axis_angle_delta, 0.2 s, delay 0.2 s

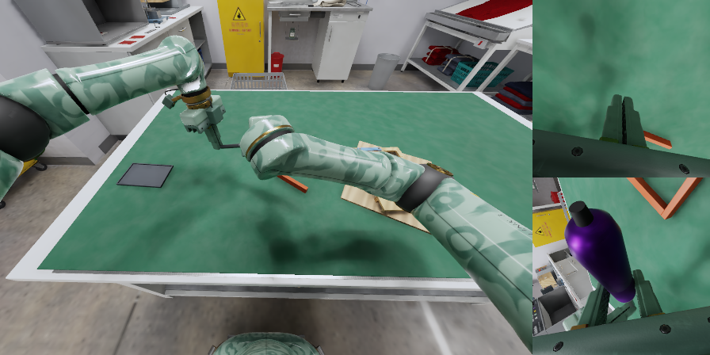R 572 20 163, 79 14 -60, -59 -10 -80, 30. L 627 144 119, -6 -15 -99, 91 -41 0, 2. Base. Head 0 50. Camera 215 0 453, 65 0 -76, 0 -100 0

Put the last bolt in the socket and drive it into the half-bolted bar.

right position: 0.0 0.1 0.0; rotation: 0.70 -0.37 0.61 0.3; gripper: 0.0
left position: 0.0 0.0 -0.2; rotation: 0.97 0.24 0.09 0.4; gripper: 1.7
base: 0.0 0.0 0.0
